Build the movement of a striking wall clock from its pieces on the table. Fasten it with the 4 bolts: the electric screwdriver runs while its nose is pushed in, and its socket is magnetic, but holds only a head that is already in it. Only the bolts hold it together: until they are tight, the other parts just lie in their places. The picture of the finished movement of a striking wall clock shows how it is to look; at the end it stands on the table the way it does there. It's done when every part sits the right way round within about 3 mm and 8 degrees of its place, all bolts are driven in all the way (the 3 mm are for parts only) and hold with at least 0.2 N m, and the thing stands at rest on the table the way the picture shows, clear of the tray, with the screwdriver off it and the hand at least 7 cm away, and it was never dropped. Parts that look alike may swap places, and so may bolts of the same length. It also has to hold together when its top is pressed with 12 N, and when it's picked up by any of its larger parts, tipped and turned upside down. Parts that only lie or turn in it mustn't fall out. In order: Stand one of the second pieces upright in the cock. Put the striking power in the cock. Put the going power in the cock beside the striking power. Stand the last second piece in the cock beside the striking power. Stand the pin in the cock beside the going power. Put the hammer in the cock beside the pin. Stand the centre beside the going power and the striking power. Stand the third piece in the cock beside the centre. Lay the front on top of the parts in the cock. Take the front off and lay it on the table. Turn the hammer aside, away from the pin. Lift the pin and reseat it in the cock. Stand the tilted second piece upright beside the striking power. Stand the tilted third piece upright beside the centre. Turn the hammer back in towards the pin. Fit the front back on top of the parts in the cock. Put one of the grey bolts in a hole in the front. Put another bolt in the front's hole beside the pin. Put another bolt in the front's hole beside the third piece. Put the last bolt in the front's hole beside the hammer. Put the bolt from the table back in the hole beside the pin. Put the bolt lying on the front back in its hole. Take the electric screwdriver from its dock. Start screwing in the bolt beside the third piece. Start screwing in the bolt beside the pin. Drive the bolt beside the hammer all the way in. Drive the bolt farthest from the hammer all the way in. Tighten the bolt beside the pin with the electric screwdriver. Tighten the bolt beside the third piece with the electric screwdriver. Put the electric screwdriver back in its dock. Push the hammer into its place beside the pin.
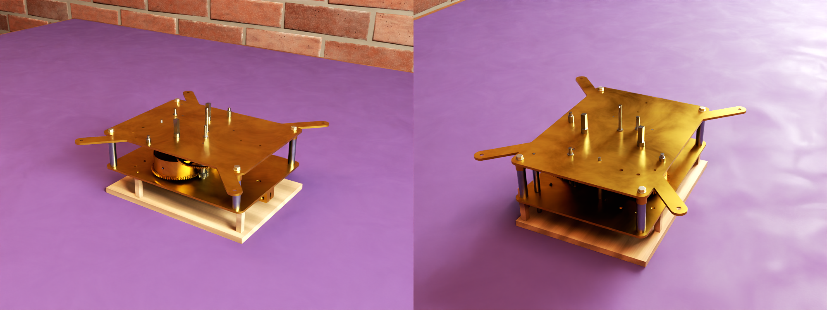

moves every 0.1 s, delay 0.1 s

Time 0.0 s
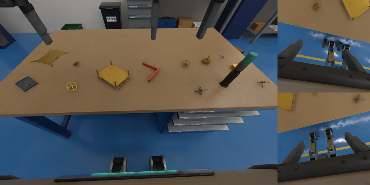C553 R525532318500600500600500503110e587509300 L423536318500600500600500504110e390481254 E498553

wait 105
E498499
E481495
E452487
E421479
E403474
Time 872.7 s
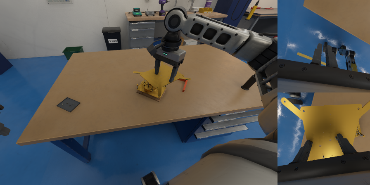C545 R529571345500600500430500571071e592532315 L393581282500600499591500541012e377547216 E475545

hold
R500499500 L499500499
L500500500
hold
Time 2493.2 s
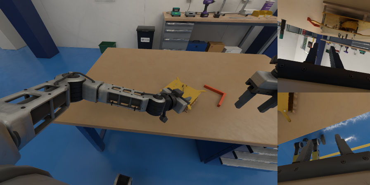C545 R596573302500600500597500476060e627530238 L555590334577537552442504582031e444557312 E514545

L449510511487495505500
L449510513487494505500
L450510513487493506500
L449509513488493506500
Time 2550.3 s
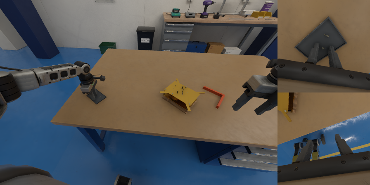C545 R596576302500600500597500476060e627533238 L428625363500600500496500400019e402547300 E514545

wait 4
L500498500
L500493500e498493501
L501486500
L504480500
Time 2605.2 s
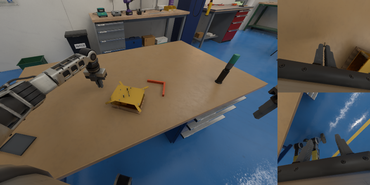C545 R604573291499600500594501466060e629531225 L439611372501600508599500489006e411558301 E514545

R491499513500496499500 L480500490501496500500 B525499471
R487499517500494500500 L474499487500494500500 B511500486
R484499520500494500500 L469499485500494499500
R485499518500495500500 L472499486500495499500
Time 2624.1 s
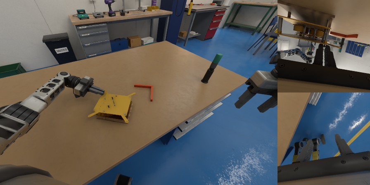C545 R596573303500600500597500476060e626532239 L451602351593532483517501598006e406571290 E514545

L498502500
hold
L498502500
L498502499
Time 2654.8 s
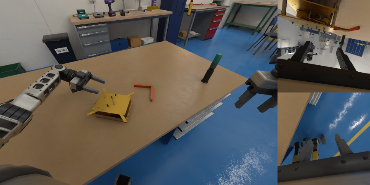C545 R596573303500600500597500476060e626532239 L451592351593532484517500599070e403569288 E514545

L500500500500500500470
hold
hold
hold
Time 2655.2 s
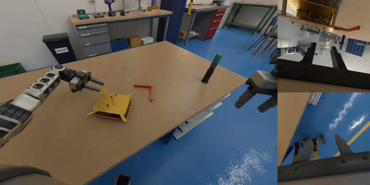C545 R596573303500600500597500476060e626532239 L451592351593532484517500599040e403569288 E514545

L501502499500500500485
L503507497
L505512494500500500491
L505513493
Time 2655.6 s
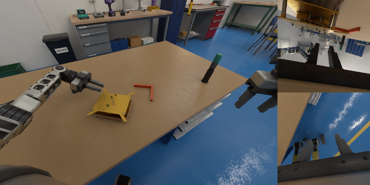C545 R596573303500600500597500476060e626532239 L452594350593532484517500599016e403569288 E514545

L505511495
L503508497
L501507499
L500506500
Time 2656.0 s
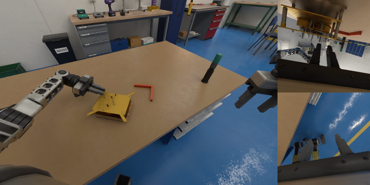C545 R596573303500600500597500476060e626532239 L453598348593532484517500599016e403572286 E514545

L500505500500500500503
L500503499
L500502499500500500494
hold
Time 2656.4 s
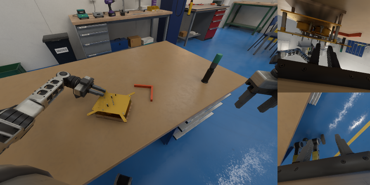C545 R596573303500600500597500476060e626532239 L453600348593532484517500598019e404572286 E514545

hold
hold
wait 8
L500501501
L499503501
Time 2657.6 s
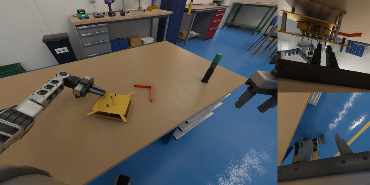C545 R596573303500600500597500476060e626532239 L453600348593532484517500599013e404572286 E514545

L500503500
L500502500
hold
L500501500
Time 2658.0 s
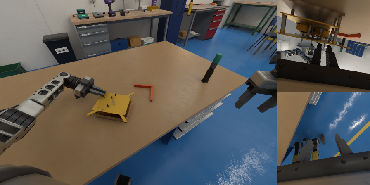C545 R596573303500600500597500476060e626532239 L453601348593532484517500599013e404573286 E514545

L500501500500500500487
L500500500
hold
hold
hold
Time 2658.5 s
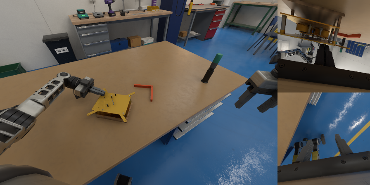C545 R596573303500600500597500476060e626532239 L453601348593532484517500599002e404573286 E514545

hold
hold
hold
hold
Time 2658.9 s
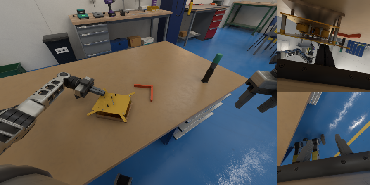C545 R596573303500600500597500476060e626532239 L453601348593532484517500599002e404573286 E514545

hold
hold
L500497500
L500493500
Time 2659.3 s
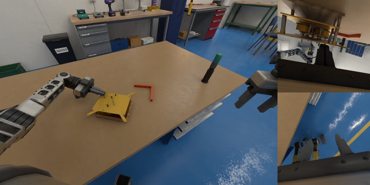C545 R596573303500600500597500476060e626532239 L453601348593532484517500599002e404573286 E514545

L499488500
L499484500
L499481500
L500479501
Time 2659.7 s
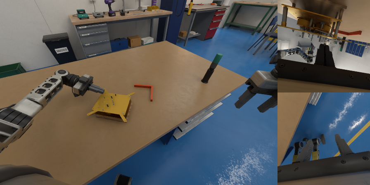C545 R596573303500600500597500476060e626532239 L453597348593532484517500599002e402571286 E514545

L500485501
L500494501
hold
hold
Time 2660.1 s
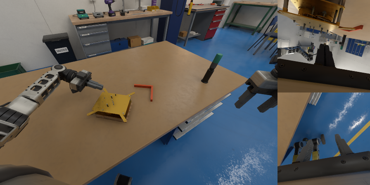C545 R596573303500600500597500476060e626532239 L453591349593532484517500599002e401570286 E514545

hold
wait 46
L501499499500500501500
L510498498503501505500
L520496497507502510500
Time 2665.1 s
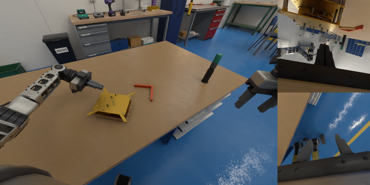C545 R596573303500600500597500476060e626532239 L453590348593534484517500598002e401570285 E514545

L525493495508502514500
L525491494509502515500
L526491494509503515500
L527492495508503515500
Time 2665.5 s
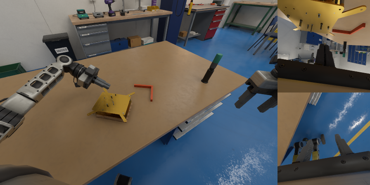C545 R596573303500600500597500476060e626532239 L464587346583554486522492597002e399568285 E514545

L527494494508503515500
L527497492508504514500
L528500492508505514500
L528502494508505515500
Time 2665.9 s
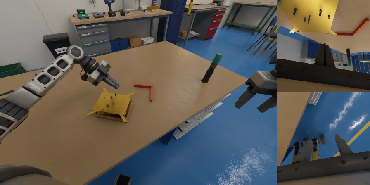C545 R596573303500600500597500476060e626532239 L476585343568573490530486594002e401565290 E514545

L527505495507505516500
L526509496507505515500
L526513496506505515500
L526517495506505515500
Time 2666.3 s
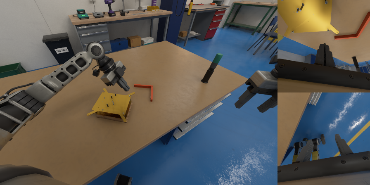C545 R596573303500600500597500476060e626532239 L488588341548587494541484590002e410564298 E514545

L527521496506505515500
L528525496506506516500
L528525495505506516500
L527524493505505515500
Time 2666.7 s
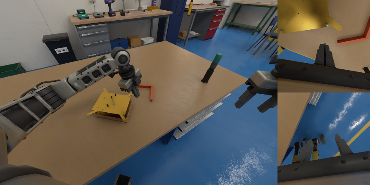C545 R596573303500600500597500476060e626532239 L500598339526597498552488585002e424565305 E514545

L525523493505506515500
L525523495504506516500
L524523496503505515500
L522524496503505512500e537497502
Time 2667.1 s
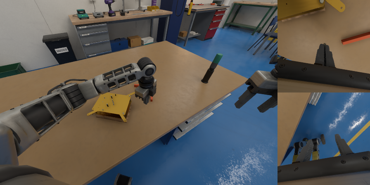C545 R596573303500600500597500476060e626532239 L512609337502600503561496579002e442565309 E514545

L513524498502503507500
L504524500501501503500
L499520500
L500513499
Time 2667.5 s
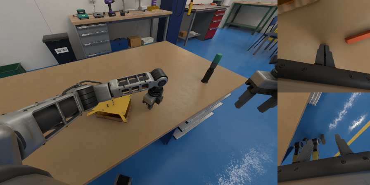C545 R596573303500600500597500476060e626532239 L516619336492600505564501577002e453565308 E514545

L500507500
L500505499
hold
hold
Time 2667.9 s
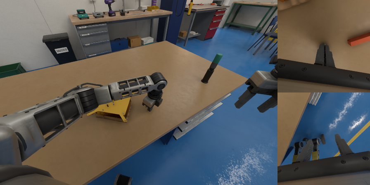C545 R596573303500600500597500476060e626532239 L516622336493600506564500577002e453567307 E514545

L500500500
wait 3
L500500500500500500514
L500500500500500500506
L500500500500500500503
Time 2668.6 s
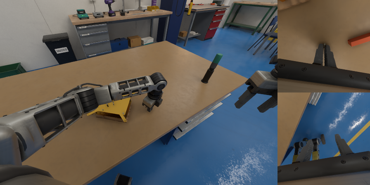C545 R596573303500600500597500476060e626532239 L516622336493600506564500577016e453567307 E514545

hold
L500500500500500500504
hold
L500498500
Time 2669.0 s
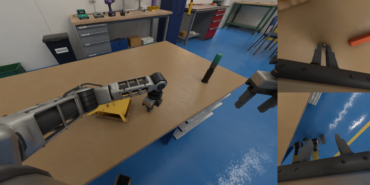C545 R596573303500600500597500476060e626532239 L516622336493600506564500577012e453567307 E514545

L500493500
L499487500500500500515
L499483501
L498477502500500500536
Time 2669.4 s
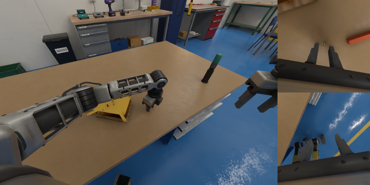C545 R596573303500600500597500476060e626532239 L516618336493600506564500577027e452566308 E514545

L497468503
L496464502500500500529
L496468502e496483508
L497479501
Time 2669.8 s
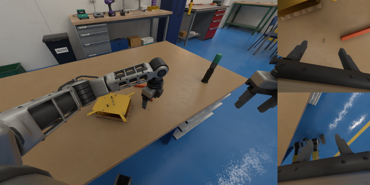C545 R596573303500600500597500476060e626532239 L515605337493600506564500577086e451562310 E514545

L498491501
hold
hold
L500500500
hold
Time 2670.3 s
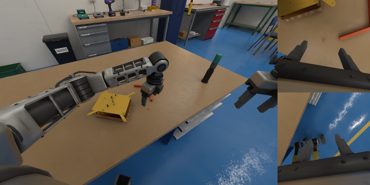C545 R596573303500600500597500476060e626532239 L514601337493600506564500577086e450559312 E514545

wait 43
L497499500499505500500e496496502
L493498501499510500500
L490498501499514500500
L489498500498517501500
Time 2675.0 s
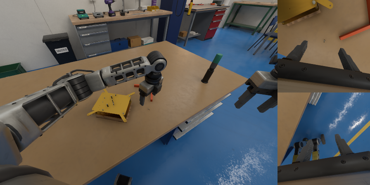C545 R596573303500600500597500476060e626532239 L512601337493600506571501570086e448558312 E514545

L488497500498518501500
L488497500499519500500
L489498500499518500500
L489498501498518501500
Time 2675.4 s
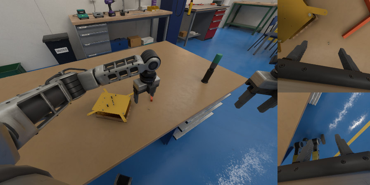C545 R596573303500600500597500476060e626532239 L507599337494600505588503548086e443556313 E514545

L489497502498518501500
L488497502498518500500
L488498501498518500500
R499500500500500500504 L487498501499518500500
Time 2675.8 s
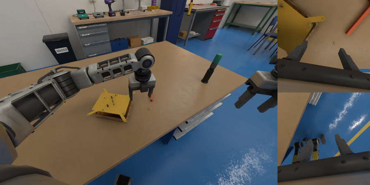C545 R596573303500600500597500476060e626532239 L502598338495600504598504522086e438555313 E514545

R489502503501497502500 L487498500499518500500
R474505506502493504505 L487498500499518500500e486493500
R461510508503490506500 L488499501499518500500
R454513508503489507505 L488499501499518500500
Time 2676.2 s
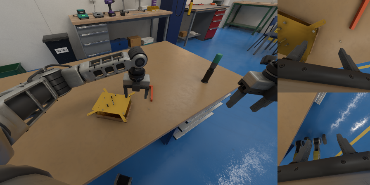C545 R588574304496600501598505483069e626533241 L496597338496600504600504494086e432553312 E514545

R451513509504488508500 L489498500499518500500
R452512511505487508505 L489497501499518501500
R452512511506487507500 L488498500498518501500
R452512511506488507505e488509520 L487499500498518500500
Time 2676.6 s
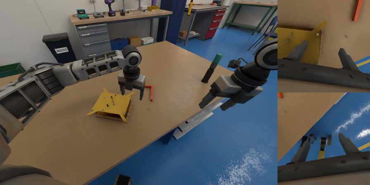C545 R567580309484598506599516503079e622538249 L491596339496600503594505467086e427551312 E514545

R451512511506488508500 L488499501499518500500
R451511512507487508505 L489499501499518500500
R450512511507487507500 L489498501499518500500
R450511510507488506505 L488498500499518500500
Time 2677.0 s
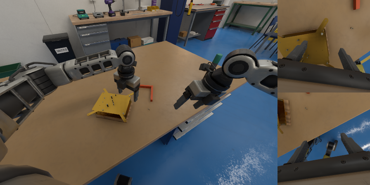C545 R545585314471595511594526523089e615543259 L486596339497600502581503442086e422550310 E514545

R450512510508489507500 L488498500499517500500
R451512510508488507506e479513519 L488497500499518499500
R452513510508488506500 L488497501500518499500
R452512511509489506505 L487498501500518500500
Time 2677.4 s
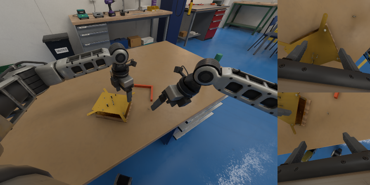C545 R523590318460591515585530543100e606549268 L480595339498600501562502422086e417548309 E514545

R453512511510489506500 L488498501499518500500
R454512512510489506503 L488499501499518500500
R459510511508491506500 L488499501499518500500e490493496
R466507508507493505500 L488498501499518500500
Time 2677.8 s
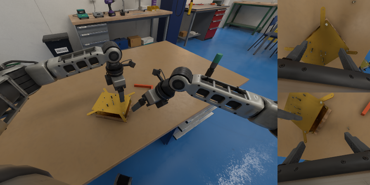C545 R503596323449584519574530560108e594555275 L475594339499600501539501408086e412547307 E514545

R479504505505495503500 L489498500500518499500
L488499500500518499500
R500500500501500500500 L489499500500516500500
R501500500 L491498500499514500500
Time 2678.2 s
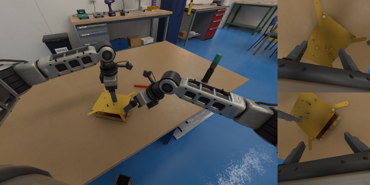C545 R495597325445581521569530566108e588558278 L470593339500600500512500401086e407545304 E514545

L494498500499509500500
hold
hold
L500500500500500500500
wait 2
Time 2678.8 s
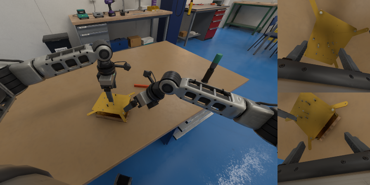C545 R495597325445581521569529566108e588558277 L468593339500600500501500400086e406544303 E514545

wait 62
L500506500
L500514501
L500519501
L500518500501500500500
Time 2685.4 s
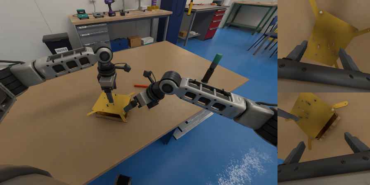C545 R495597325445581521569529566108e588558277 L468596340500600499501499400086e406545303 E514545

L500513499
L500509499
L501507501
L501507501
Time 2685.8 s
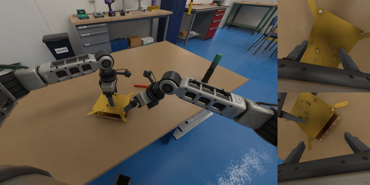C545 R495597325445581521569529566108e588558277 L468602339500600500501500400086e406548302 E514545

L500505500
hold
hold
hold
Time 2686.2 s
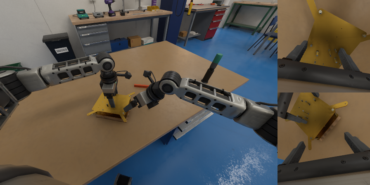C545 R495597325445581521569529566108e588558277 L468604340500600500501500400086e406549302 E514545

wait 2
L500500501500501500496
L500501501
L500502500
L500503500500500500497
L500502500
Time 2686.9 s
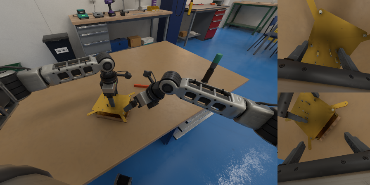C545 R495597325445581521569529566108e588558277 L468604340500600500500500400082e406549302 E514545

hold
hold
hold
hold
